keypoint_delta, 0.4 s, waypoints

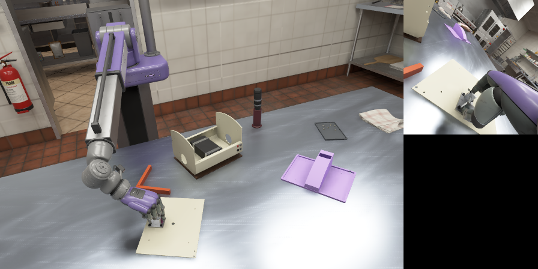R -190 678 598, 16 99 -3, 98 -16 -14, 11, tips 13 26 122, 14 72 123, 7 33 70, -8 28 64, -17 31 56. Base. Camera 711, -3 53 84, 100 6 0

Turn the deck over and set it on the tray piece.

R498476500515498499493502501t504532486i505467491m500500500r500500499l500500501 B500499500
